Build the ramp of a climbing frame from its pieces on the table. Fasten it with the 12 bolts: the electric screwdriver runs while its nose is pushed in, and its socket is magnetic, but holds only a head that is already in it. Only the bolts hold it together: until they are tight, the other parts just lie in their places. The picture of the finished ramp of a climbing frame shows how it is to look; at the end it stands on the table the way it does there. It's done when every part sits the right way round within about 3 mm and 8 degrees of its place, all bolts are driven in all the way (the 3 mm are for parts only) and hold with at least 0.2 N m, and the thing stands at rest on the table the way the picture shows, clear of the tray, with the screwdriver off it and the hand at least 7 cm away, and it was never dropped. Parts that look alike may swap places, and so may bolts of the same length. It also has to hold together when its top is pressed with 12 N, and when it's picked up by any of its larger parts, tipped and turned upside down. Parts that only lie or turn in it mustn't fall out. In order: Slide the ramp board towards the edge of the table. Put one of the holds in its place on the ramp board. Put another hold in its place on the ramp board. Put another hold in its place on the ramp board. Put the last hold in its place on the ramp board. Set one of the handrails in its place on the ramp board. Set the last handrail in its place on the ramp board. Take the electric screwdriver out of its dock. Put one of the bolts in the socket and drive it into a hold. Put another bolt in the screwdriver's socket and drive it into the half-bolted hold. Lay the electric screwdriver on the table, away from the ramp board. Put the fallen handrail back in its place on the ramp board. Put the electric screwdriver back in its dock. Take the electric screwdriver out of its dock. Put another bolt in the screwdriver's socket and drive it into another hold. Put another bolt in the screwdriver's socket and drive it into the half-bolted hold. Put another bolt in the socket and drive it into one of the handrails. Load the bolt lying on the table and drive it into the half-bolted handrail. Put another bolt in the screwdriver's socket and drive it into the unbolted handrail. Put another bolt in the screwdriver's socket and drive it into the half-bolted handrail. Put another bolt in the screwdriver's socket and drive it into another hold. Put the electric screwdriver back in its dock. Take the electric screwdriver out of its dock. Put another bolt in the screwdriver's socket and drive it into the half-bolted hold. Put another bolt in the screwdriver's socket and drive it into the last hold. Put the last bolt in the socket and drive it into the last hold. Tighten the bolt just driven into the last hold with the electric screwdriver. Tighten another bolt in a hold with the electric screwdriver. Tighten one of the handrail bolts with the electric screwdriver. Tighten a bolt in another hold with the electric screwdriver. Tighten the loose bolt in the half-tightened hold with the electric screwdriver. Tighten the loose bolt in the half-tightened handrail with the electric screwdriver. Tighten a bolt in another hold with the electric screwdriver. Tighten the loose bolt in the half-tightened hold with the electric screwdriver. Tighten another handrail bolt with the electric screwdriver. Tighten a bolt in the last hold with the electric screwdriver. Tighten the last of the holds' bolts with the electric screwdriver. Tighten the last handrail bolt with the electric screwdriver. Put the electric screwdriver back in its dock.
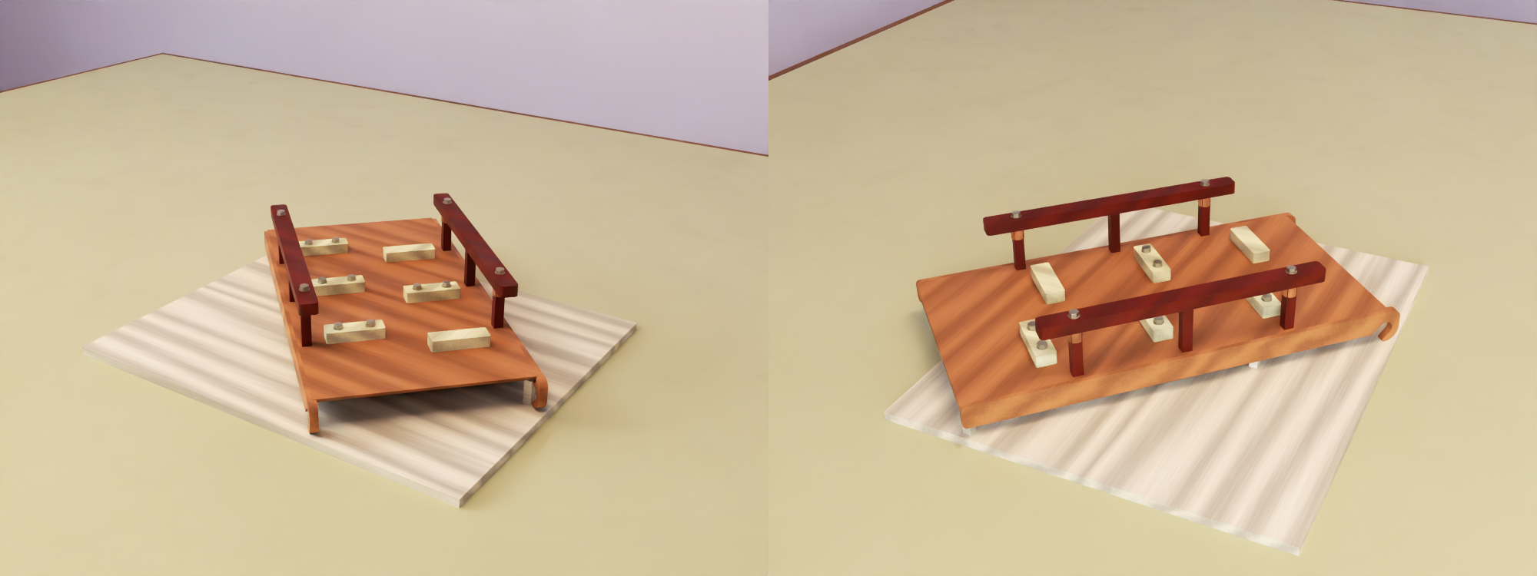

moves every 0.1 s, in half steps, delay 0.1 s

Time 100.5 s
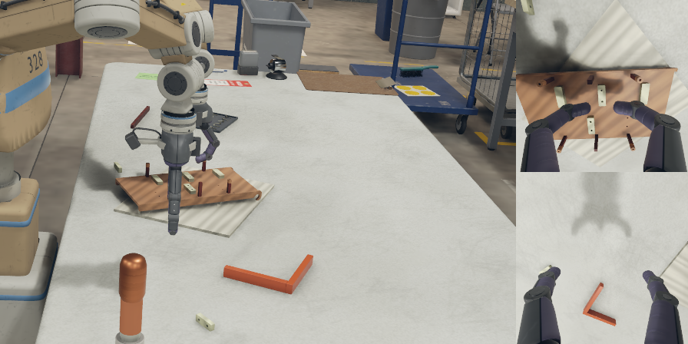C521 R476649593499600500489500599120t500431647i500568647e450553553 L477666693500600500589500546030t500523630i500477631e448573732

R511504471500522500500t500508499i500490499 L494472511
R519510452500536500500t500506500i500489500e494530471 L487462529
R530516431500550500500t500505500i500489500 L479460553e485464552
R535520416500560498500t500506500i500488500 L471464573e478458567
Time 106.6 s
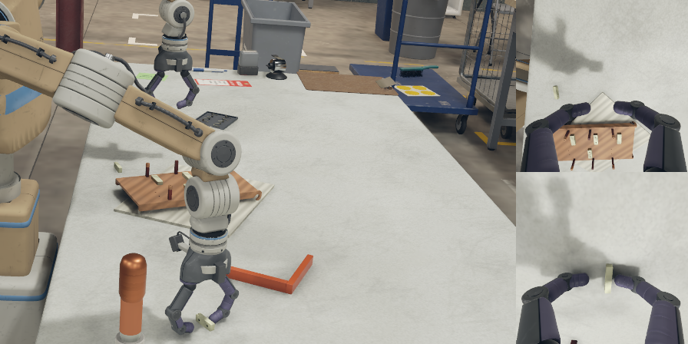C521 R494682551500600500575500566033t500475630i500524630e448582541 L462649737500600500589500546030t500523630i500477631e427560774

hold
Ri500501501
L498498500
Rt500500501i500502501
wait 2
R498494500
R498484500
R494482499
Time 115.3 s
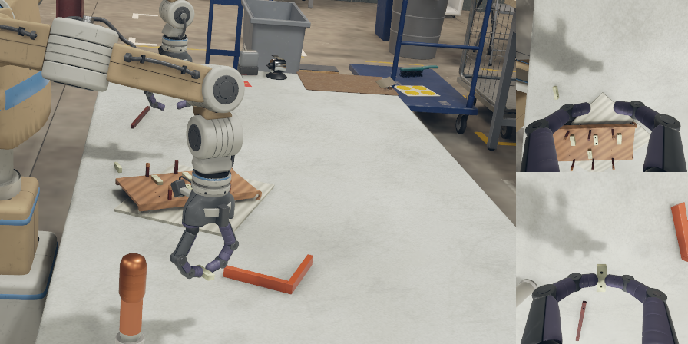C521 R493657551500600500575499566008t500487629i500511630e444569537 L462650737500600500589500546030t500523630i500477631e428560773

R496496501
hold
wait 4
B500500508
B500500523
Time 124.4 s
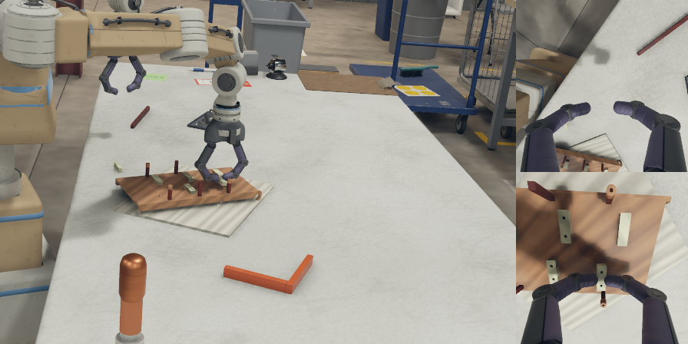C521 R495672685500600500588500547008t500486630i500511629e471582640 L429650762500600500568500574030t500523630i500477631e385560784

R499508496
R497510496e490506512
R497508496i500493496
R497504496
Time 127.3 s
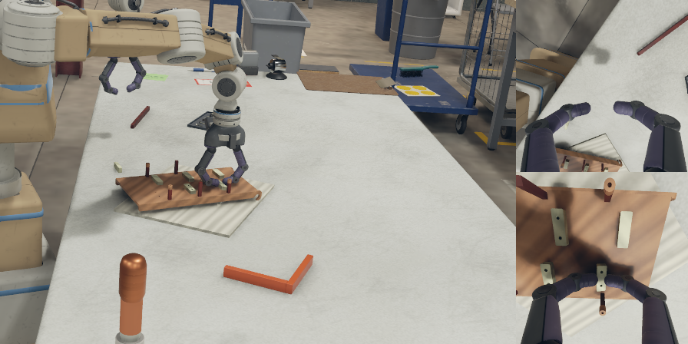C521 R496674685500600500589500546008t500486630i500511630e470584642 L429650762500600500568500574030t500523630i500477631e385559784

Rt500496500i500504500
hold
Rt500499500
Rt500498500i500504501
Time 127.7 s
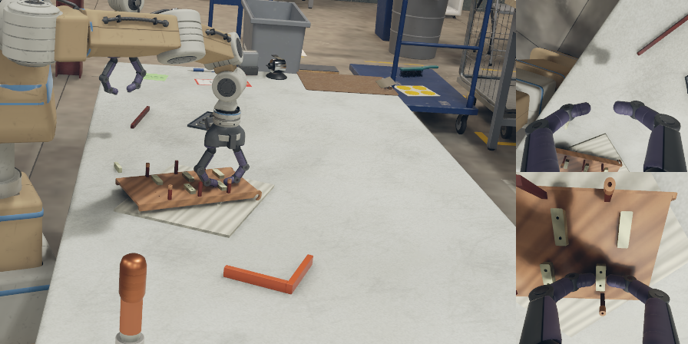C521 R496674685500600500589500546014t500483630i500514630e470584642 L429650762500600500568500574030t500523630i500477631e385559784

Ri500504501
hold
hold
Rt500497500i500504500
Ri500503500
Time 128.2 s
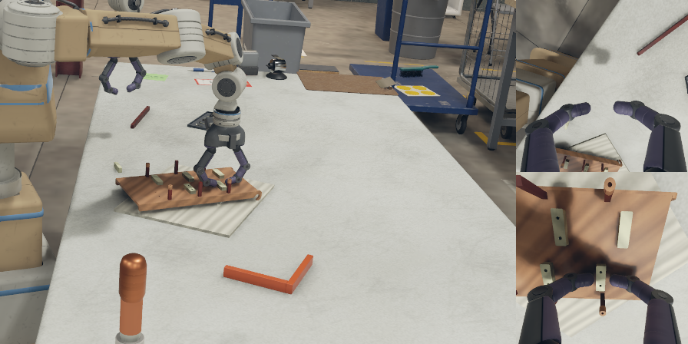C521 R496674685500600500589500546020t500481630i500518631e470584642 L429650762500600500568500574030t500523630i500477631e385559784

hold
hold
R497494496t500499500i500502500
R497490494
R497484494t500498500i500502500
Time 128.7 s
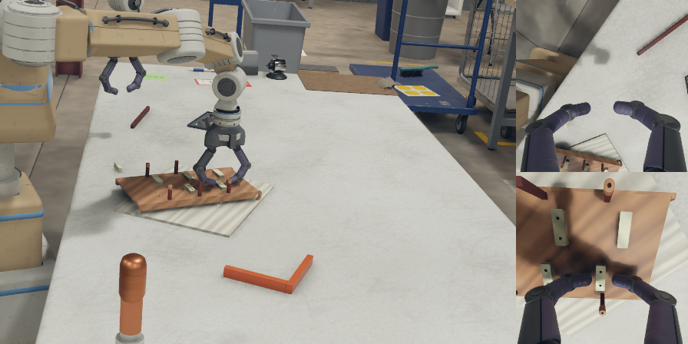C521 R496674685500600500589500546026t500478630i500521631e469584642 L429650762500600500568500574030t500523630i500477631e385559784

R497476493
R497470493
R497466494
R497470496
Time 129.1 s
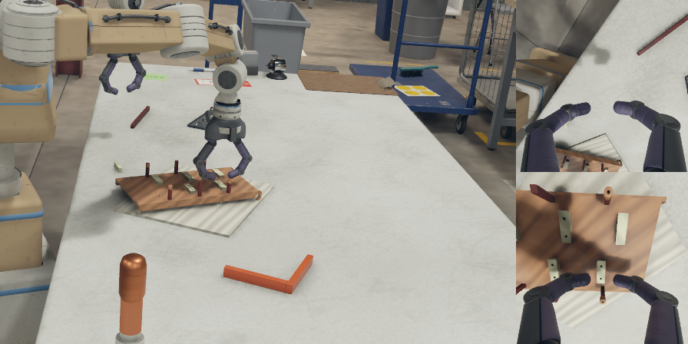C521 R496669685500600500589500546030t500477630i500523631e471581640 L429650762500600500568500574030t500523630i500477631e385559784

R497476496
R497484496
hold
R497496494
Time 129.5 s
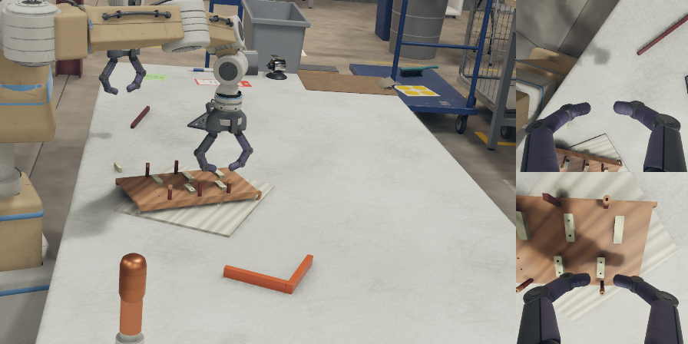C521 R496666685500600500589500546030t500476630i500523631e471578640 L429650762500600500568500574030t500523630i500477631e385559784

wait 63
Lt500501500i500499500
R497496494 L499498496t500502500i500498500
R497494494 L500498492
R496484491 L502502479500504500500
R496470480 L503506461500510500500
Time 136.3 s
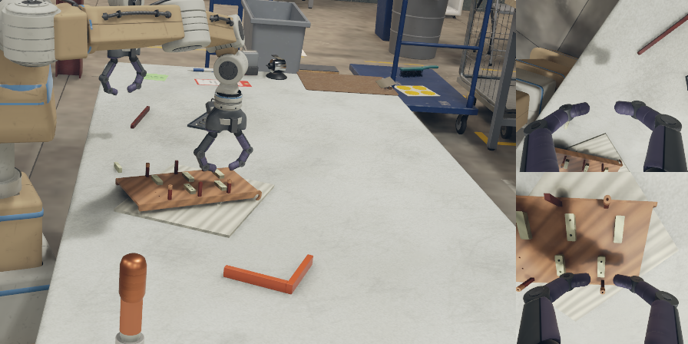C521 R496665685500600500589500546030t500476630i500523631e471578640 L429650761500600500568500574033t500525630i500475631e385559784

R496464460e527468460 L507510438500514500500
R494462438 L511514417500518500500
R493468418e541464417 L514520404500522498500
R492474404e537464407 L513526398500526500500e564524451
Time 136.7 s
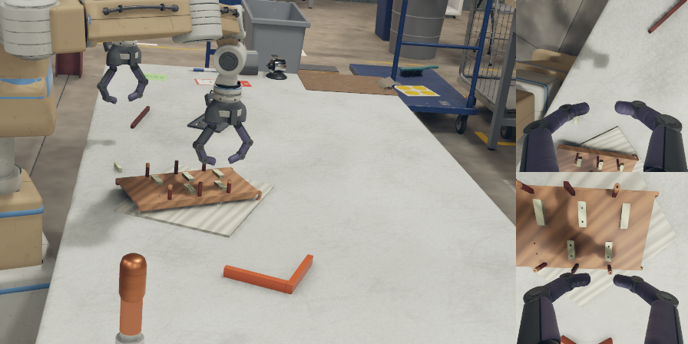C521 R495658676501600500589499546030t500476630i500523631e477571630 L431653748499600500575500566033t500525630i500475631e393559780

R492474402 L516520399500526498500
R487480399e521476406 L512524402500524500500
R489474400 L516520412500522498500e554518439
R490480396e505474409 L511530427498518500500
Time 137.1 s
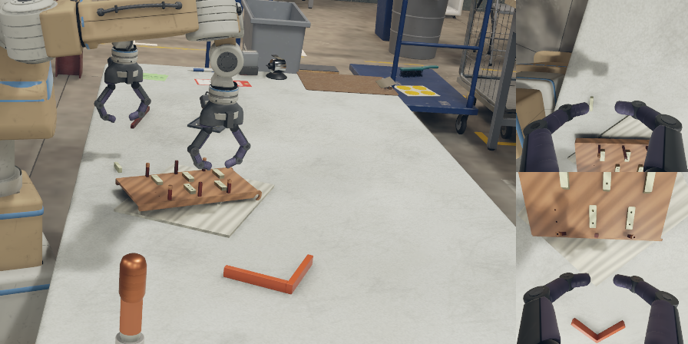C521 R493654657501600501589499546030t500476630i500523631e484565610 L434658728500600500586500551033t500525630i500475631e407564768

R493478400e500470413 L509532451498512498500
R494480405 L503540473500506498500
R493484418 L500540490
R494486436 L500530498
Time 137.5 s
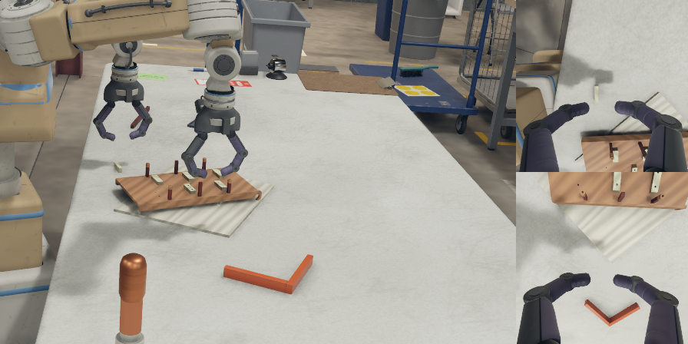C521 R492651639501600501589499546030t500476630i500523631e484560590 L436665719500600500589500545033t500525630i500475631e414568759

R495488460 L498518500
R494492481 L496508501
L496502501
hold
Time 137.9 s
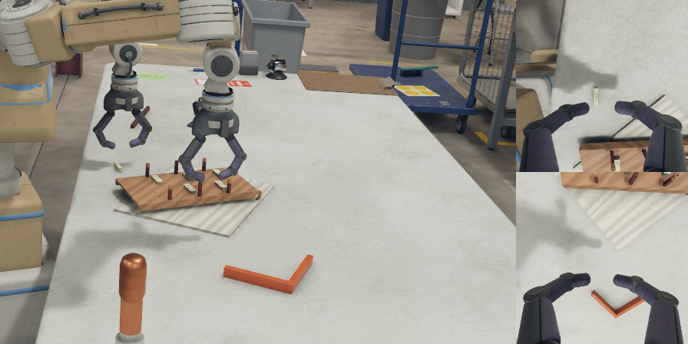C521 R491649629500600501589500546030t500476630i500523631e483559580 L436670718500600500589500545033t500525630i500475631e415572759

hold
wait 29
L496500499
L495504497500502500500
L490514492
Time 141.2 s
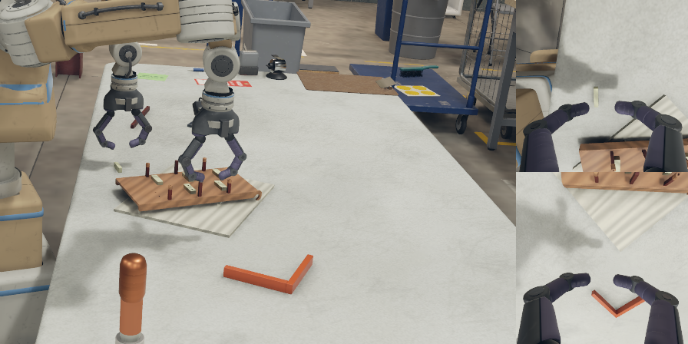C521 R491649629500600500589500546030t500476630i500523631e483559580 L436670718500600500589500545033t500525630i500475631e415572759

L484530483500504500500
L482538479500504500500
L484538483
L490532490
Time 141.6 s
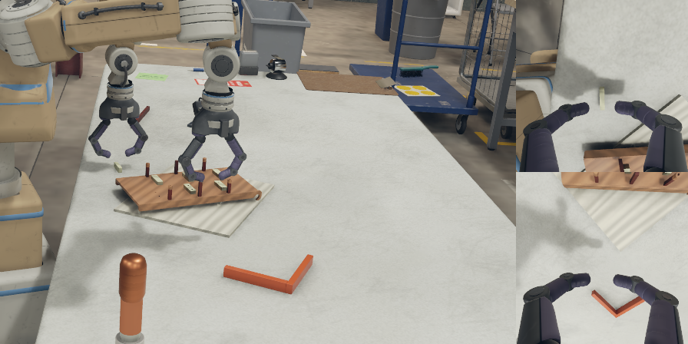C521 R491649629500600500589500546030t500476630i500523631e483559581 L434676715500600500590500543033t500525630i500475631e416577756

L495528495500502498500
L496524499
L496514501
L498506500
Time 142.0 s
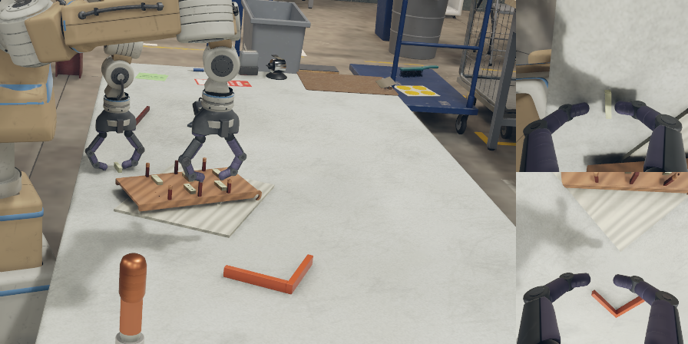C521 R491649629500600500589500546030t500476630i500523631e483559581 L433682714500600500591500542033t500525630i500475631e417582755

hold
hold
hold
Lt500501501i500499502
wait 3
L498498500
L498488500i500499503
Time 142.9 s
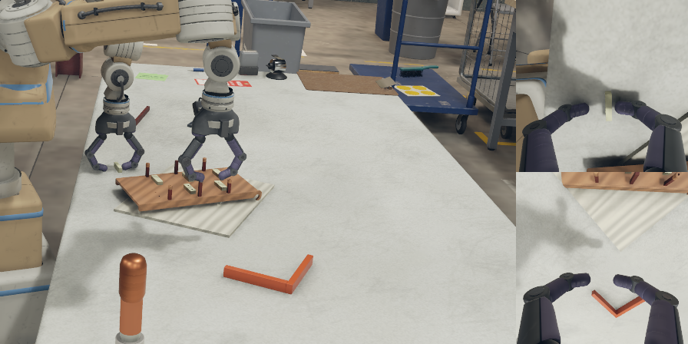C521 R491649629500600500589500546030t500476630i500523631e483559581 L433683714500600500591500542033t500525630i500475630e417582755

L498482500t500501501
L491484498i500500501
L483492495t500499500i500501499
L480496494
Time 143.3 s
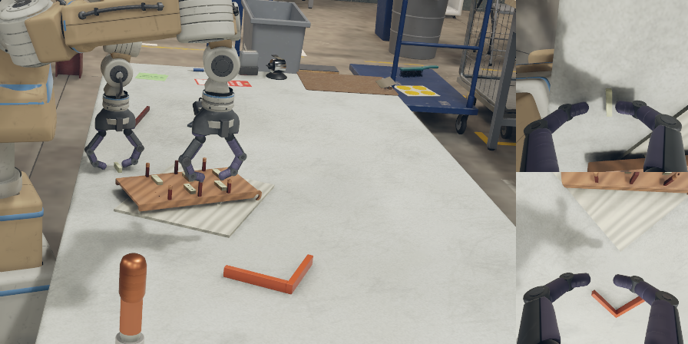C521 R491649629500600500589500546030t500476630i500523631e483559581 L432680713501600500591500542036t500526631i500474632e417581755

L482498491
L484498493i500500499
L487498494
L492496500
